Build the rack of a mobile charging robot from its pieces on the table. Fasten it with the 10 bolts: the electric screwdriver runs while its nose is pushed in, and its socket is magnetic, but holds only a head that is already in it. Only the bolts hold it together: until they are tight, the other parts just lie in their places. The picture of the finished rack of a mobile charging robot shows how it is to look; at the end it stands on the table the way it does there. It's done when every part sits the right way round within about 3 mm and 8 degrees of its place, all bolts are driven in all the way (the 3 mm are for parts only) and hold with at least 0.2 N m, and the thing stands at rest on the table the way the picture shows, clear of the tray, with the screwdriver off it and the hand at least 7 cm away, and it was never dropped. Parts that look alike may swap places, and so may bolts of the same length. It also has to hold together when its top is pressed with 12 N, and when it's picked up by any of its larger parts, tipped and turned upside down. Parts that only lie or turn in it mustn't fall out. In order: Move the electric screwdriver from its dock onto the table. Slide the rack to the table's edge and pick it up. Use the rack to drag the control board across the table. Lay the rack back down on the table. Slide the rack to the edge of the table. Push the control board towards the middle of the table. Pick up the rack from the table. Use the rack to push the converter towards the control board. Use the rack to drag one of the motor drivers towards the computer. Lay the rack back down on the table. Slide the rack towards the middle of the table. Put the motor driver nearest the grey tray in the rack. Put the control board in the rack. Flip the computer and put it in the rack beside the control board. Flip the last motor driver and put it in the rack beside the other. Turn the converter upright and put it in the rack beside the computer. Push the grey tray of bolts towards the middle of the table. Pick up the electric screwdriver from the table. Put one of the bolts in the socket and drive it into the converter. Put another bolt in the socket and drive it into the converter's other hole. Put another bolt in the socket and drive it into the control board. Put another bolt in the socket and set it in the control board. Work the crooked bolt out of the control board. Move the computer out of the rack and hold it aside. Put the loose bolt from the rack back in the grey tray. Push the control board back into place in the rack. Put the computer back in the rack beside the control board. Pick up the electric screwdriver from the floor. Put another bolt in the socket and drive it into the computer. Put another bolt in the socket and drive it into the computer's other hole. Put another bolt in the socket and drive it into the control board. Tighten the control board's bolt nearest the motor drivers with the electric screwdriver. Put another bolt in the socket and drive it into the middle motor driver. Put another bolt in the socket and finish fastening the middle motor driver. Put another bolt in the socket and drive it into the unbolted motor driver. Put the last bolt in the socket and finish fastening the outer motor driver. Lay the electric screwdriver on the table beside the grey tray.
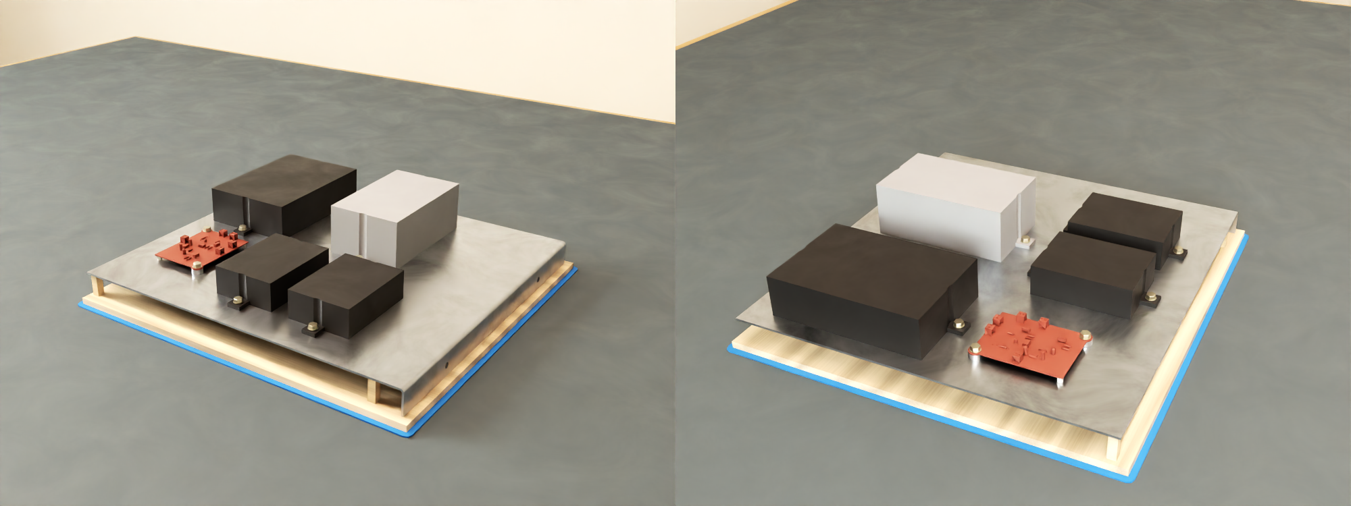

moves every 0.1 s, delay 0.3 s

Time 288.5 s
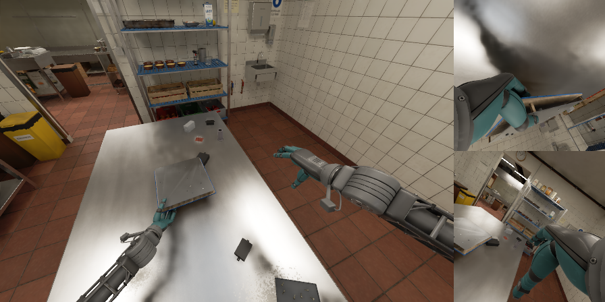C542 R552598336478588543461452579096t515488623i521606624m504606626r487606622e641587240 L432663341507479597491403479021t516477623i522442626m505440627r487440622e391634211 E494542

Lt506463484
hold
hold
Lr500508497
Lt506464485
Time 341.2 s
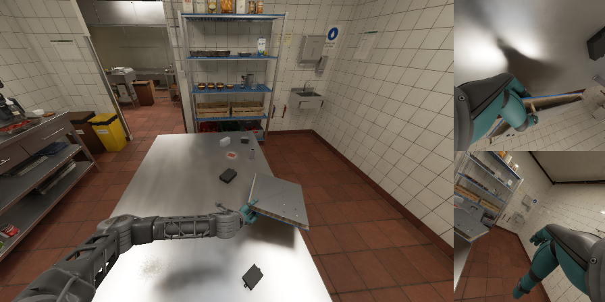C535 R610602257519588544536452580096t515488623i521606624m504606626r487606622e594590127 L531651358574492567493400496020t516477623i521442626m505440627r487441622e409625311 E543535

L475501518503497496500
L476501518503497495500
L476500518503497495500
L476500518503497495500
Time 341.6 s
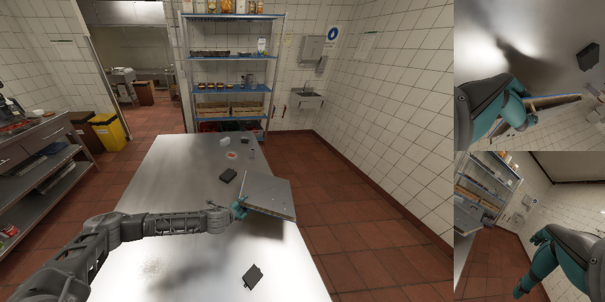C535 R610602257519588544536452580096t515488623i521606624m504606626r487606622e594590127 L521653365570491571493400495020t516477623i521442626m505440627r488441622e401620311 E543535

L475500519503496496500
L475500519504496496500
L475501519504497496500
L475501518504497495500
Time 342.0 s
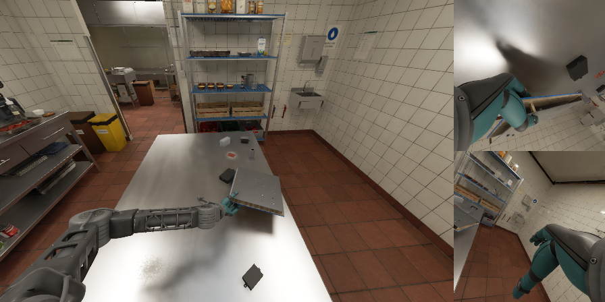C535 R610602257519588544536452580096t515488623i521606624m504606626r487606622e594590127 L510655371567491573492400495020t516477623i521442626m505440627r487440622e395615311 E543535

L475501518503497495500e489492496
L476501518503497495500e490492497
L477501519504497496500e491494496
L477500519504497496500e492496495
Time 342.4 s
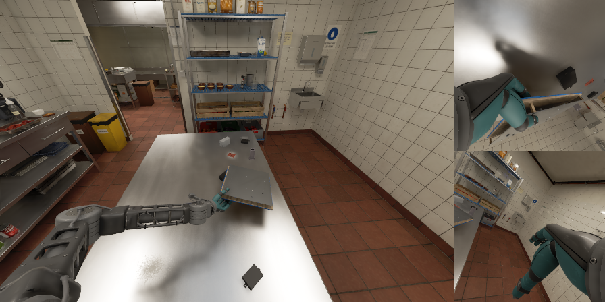C535 R610602257519588544536452580096t515488623i521606624m504606626r487606622e594590127 L499656378564490576492401493020t516477623i521442626m505440627r487440622e389610310 E543535

L476499518504497496500e492496495
L476500519504497496500r501507497e492497495
L476501519504496496500e493498495
L477500519e494499495
